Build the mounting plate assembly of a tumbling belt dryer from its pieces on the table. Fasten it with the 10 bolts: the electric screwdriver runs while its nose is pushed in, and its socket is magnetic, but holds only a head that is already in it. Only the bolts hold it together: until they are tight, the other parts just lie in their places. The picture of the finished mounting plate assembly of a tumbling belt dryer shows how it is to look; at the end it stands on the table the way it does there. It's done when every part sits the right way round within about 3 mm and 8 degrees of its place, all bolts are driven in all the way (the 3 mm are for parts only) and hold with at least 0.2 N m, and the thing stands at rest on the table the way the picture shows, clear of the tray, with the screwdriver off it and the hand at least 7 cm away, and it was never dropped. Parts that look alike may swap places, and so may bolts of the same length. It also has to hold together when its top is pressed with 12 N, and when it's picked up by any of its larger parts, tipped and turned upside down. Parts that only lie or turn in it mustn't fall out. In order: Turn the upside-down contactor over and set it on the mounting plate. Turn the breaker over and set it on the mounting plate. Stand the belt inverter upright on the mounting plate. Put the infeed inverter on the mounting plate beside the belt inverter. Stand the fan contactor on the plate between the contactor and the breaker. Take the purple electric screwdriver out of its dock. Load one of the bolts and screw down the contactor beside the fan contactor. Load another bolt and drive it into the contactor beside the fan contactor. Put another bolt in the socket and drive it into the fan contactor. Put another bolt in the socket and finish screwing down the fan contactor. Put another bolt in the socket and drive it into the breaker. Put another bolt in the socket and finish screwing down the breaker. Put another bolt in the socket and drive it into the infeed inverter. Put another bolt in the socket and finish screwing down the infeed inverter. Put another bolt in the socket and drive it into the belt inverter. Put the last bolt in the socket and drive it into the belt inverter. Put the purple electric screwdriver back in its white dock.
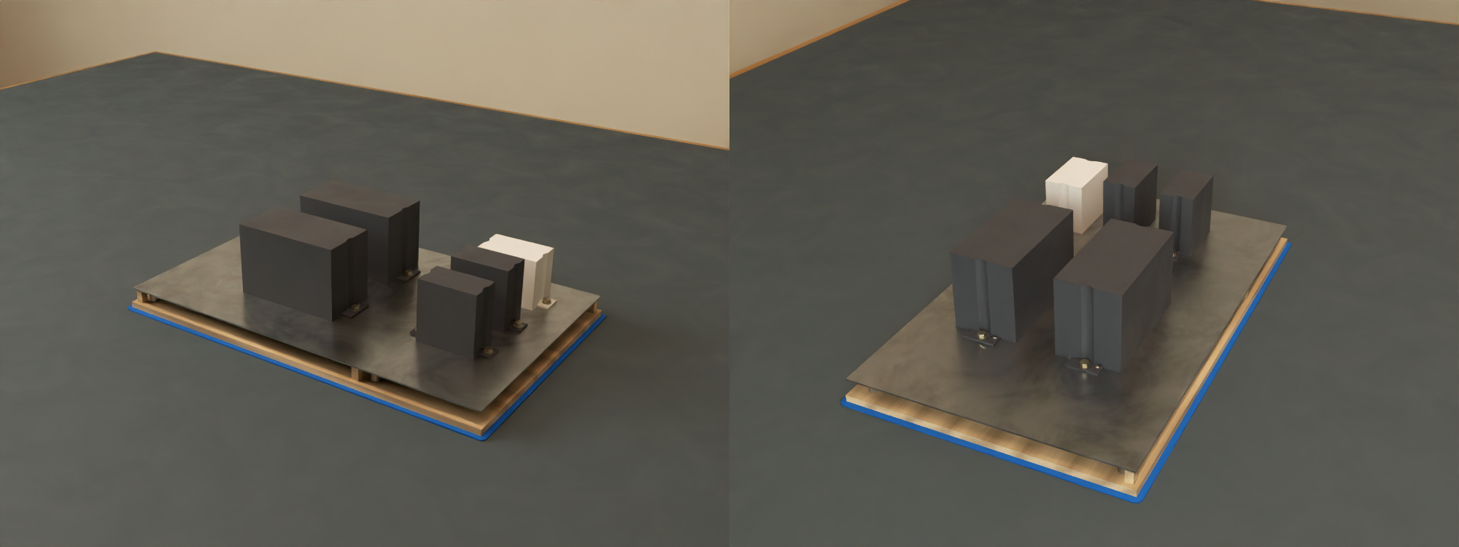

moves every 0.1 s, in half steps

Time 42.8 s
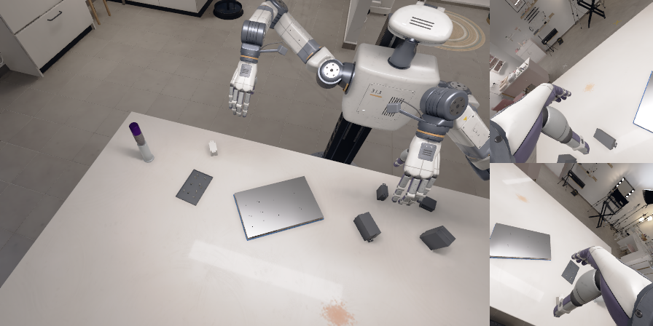C556 R507670431500600500472500404096t515488623i521606624m504606625r487607622l472604602e532642531 L609659345500600500528500596096t515512623i521394624m504394625r487393622l472396602e683659364

hold
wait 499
R500496500 L500496500
R500482500e500482500 L500482500
R500466500e500464500 L500464500e500464500
R500450500e500448500 L500450500e500450500
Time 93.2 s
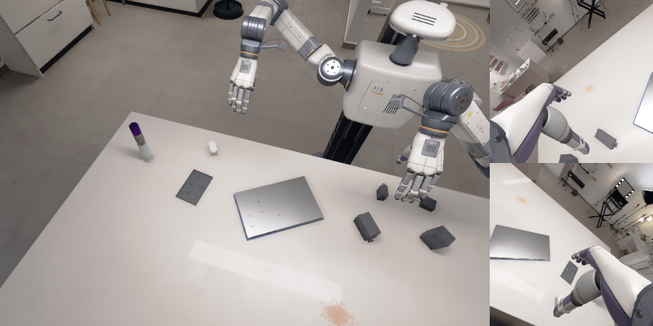C556 R507665431501600500472500404096t515488623i521606624m504606625r487607622l472604602e532638531 L609654345500600500528500596096t515512623i521394624m504394625r487393622l472396602e683655364

R500444500e500442500 L500446500e500444500
R500442500e500440502 L500444500e500442500
R500450500e498448502 L500450500e500448498
R500462500e498460502 L500462500
R500480500 L500480500
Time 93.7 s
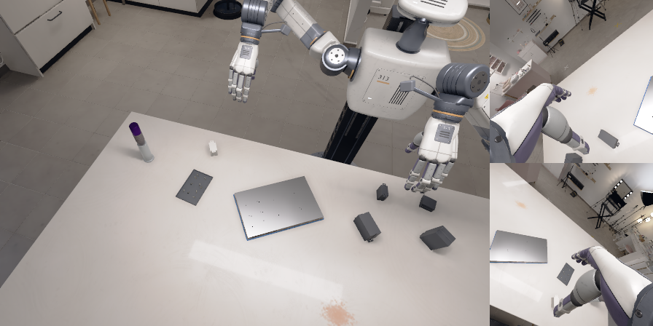C556 R507653431500600500472500404096t515488623i521606624m504606625r487607622l472604602e532625531 L609641345500600500528500596096t515512623i521394624m504394625r487393622l472396602e683642364

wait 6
R500500500
L500500500
hold
hold
hold
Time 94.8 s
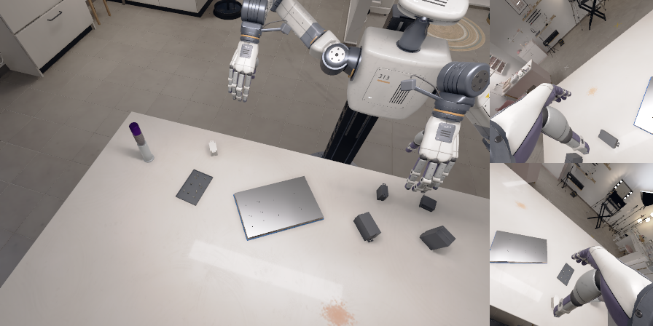C556 R507652431500600500472500404096t515488623i521606624m504606625r487607622l472604602e532625531 L609641345500600500528500596096t515512623i521394624m504394625r487393622l472396602e683641364

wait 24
Lr500504501
Li501500500m501500500r500524499l501512505
Li502500500m502500500r501557481l505543504
Li502500500r502559455l507562480
Lr502536452l505549456
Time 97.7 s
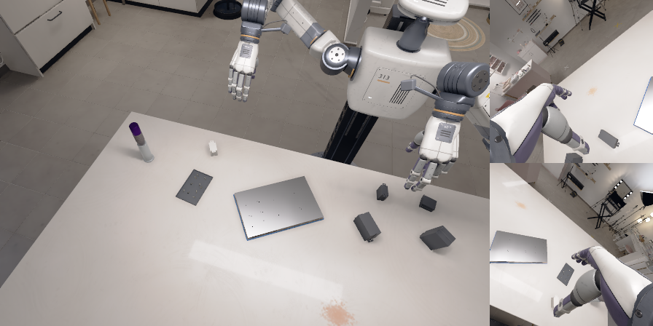C556 R507652431500600500472500404096t515488623i521606624m504606625r487607622l472604602e532625531 L609641345500600500528500596096t515512623i523395624m506394625r489457590l478453595e683641364

Lr501510469l502520458
Ll500502477
Lr501500498l500499493
Lr501500498l500499497
Lr500500498
Lr500500496l501500499
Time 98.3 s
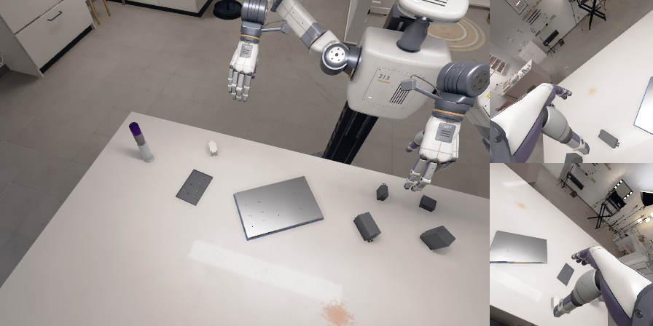C556 R507652431500600500472500404096t515488623i521606624m504606625r487607622l472604602e532625531 L609641345500600500528500596096t515512623i523394624m506394625r490460569l478461560e683641364

L502502502500502500500t500491501i500512501m500509500
L504508504498508500500t500488501i500515501m500512500
L510518508494516502500t500486501i501513500m500512500e532512492
L516530512488526504500t500489500i501504500m500511500
L524540518484536504500t500494500i500503500m500505500
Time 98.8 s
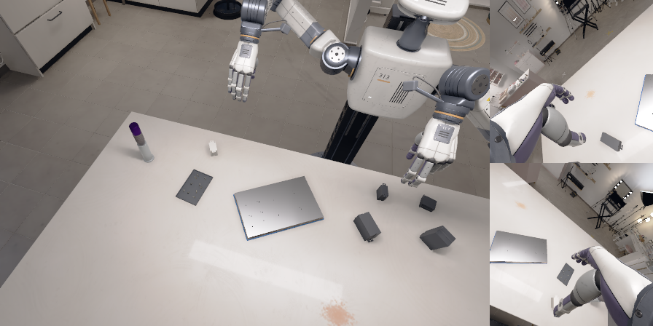C556 R507652431501600500472500404096t515488623i521606624m504606625r487607622l472604602e532624531 L611646347498600494541506591070t515495624i524410625m506410625r490460566l479461560e689644362

L530550522484544504500t500499500i500501500m501500500
L532556524482550506500t500495500i500504500m500501500r500499499l500500499
L532562526480552506500t500490500i500506500m500505500r500500497l500500498
L532562528480552506500t501486499i499508500m500507499r500500497l501500497
L534560528480552506500t500503500i500498500m500501500r500500501l500500501
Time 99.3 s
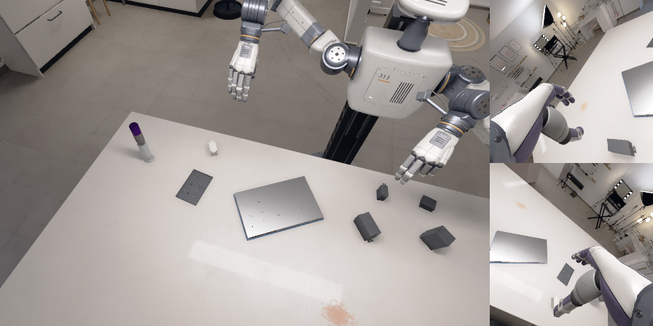C556 R507652431501600500472500404096t515488623i521606624m504606625r487607622l472604602e532624531 L619660353488597479575522562052t516484624i523418625m506415625r490460564l479461557e709662362

L534560526480554506500
L534562524480554506500
L534564524480554504500
L534562526480552506500e593550551
L534564526480552506500t500501500
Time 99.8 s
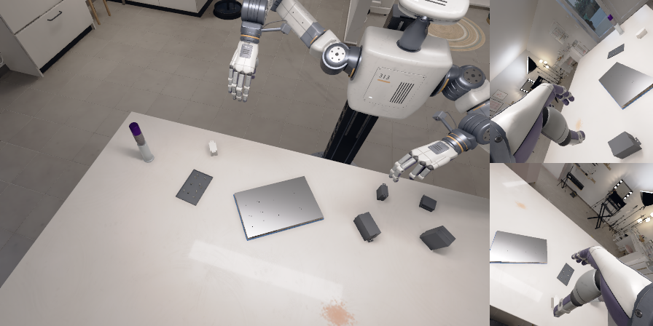C556 R507652431501600500472500404096t515488623i521606624m504606625r487607622l472604602e532624531 L627676359472591471593534517065t515493624i524413625m506413625r490460566l479461560e732678371

L534564524480554506500
L534562522480554506500
L534564522478554506500
L534564522478552506500
L534564520480552504500
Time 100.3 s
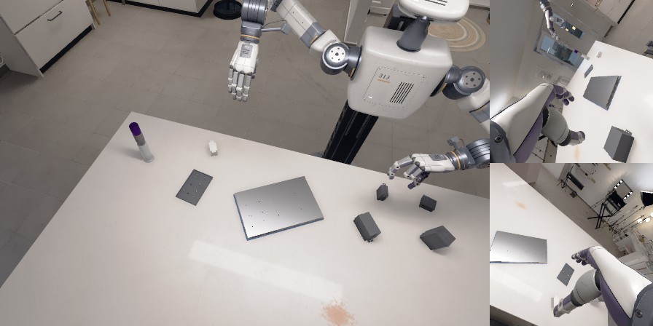C556 R507652431501600500472500404096t515488623i521606624m504606625r487607622l472604602e532624531 L635691365454584472587536467066t515494624i524413625m506413625r490460566l479461560e751685386

L534564520480554504500
L532564522478556506500
L532562522478554506500
L532560522478554506500
L534560520478554506500
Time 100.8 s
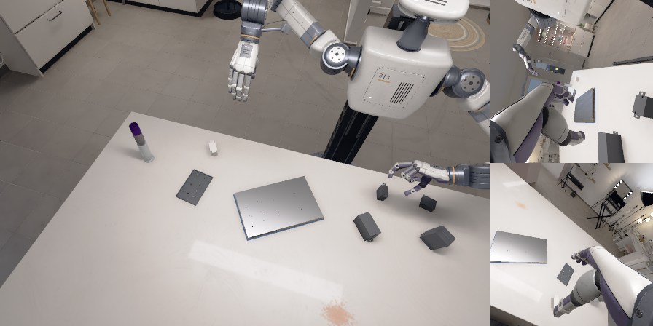C556 R507652431501600500472500404096t515488623i521606624m504606625r487607622l472604602e532624531 L643707371439577482560530426066t515494624i524413625m506413625r490460566l479461560e755692394

L534562522478554506500
L534562522478554504500
L532564520478556504500
L532564520478556504500
L532564520478554504500e484512494
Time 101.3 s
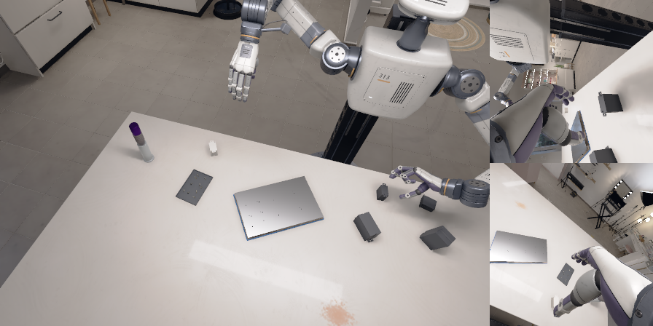C556 R507652431500600500472500404096t515488623i521606624m504606625r487607622l472604602e532624531 L651723378430572499517515403066t515494624i524413625m506413625r490460566l479461560e753698396

L530562520478550502500
L528562518480546502500
L524560516484540502500
L518554512488530502500
L510546506492518502500
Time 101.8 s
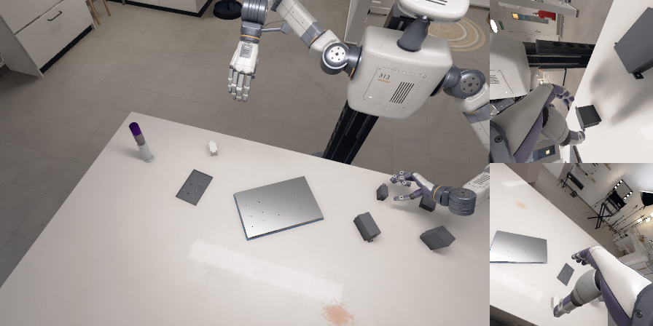C556 R507652431500600500472500404096t515488623i521606624m504606625r487607622l472604602e532624531 L657737382430570513482501402066t515494624i524413625m506413625r490460566l479461560e750702396

L504534504496508500500
L502522502
L500508500500502498500
hold
L500500500500500500500
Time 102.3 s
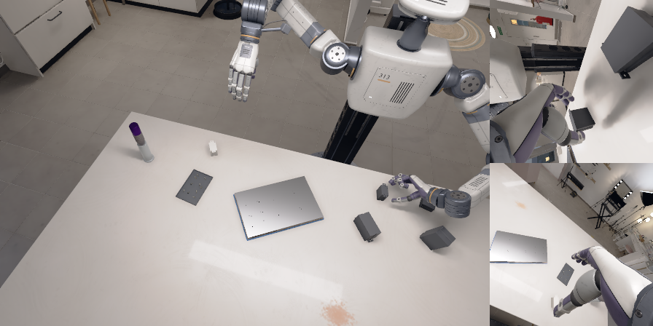C556 R507652431500600500472500404096t515488623i521606624m504606625r487607622l472604602e532624531 L657741382431571514480500402066t515494624i524413625m506413625r490460566l479461560e749703396

hold
hold
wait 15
L498500500
L494504500
L488508500
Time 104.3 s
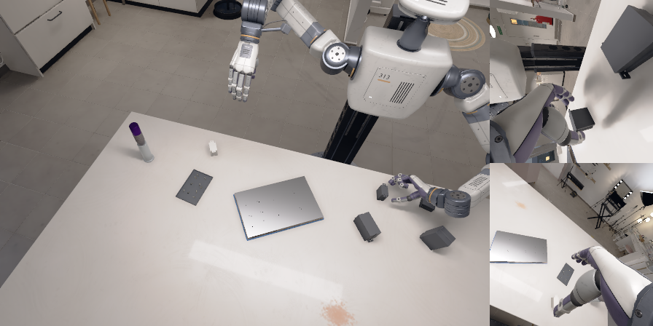C556 R507652431500600500472500404096t515488623i521606624m504606625r487607622l472604602e532624531 L657741382431571514480500402066t515494624i524413625m506413625r490460566l479461560e749703396

L482514502
L476520504
L476524506
L478522506
L484516504
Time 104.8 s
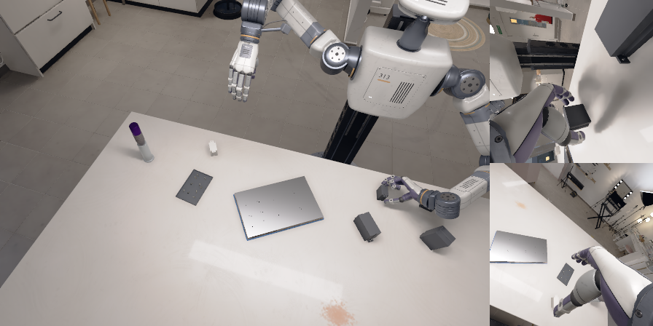C556 R507652431500600500472500404096t515488623i521606624m504606625r487607622l472604602e532624531 L651746383431571514480500402066t515494624i524413625m506413625r490460566l479461560e744707395

L490512502
L496506500
hold
Lt500499500i500501500m500501500
Lt500488500i500512500m500512500
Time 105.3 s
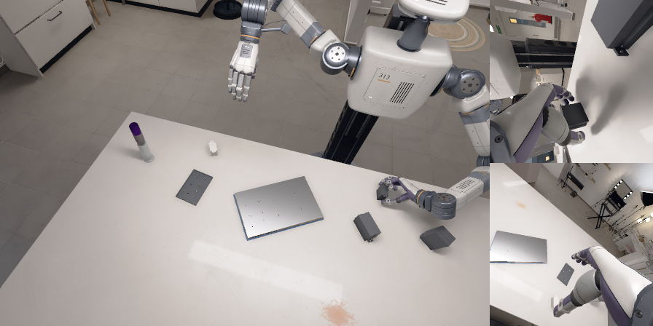C556 R507652431500600500472500404096t515488623i521606624m504606625r487607622l472604602e532624531 L650748384431571514480500402064t515493624i524413625m506414625r490460566l479461560e743708395

hold
Lt500489500i500512500m500512500
Lt500490500i500512500m500511500
Lt500502500i500501500m500501500
Lt501490498i499504499m500504498r500500498l500499499
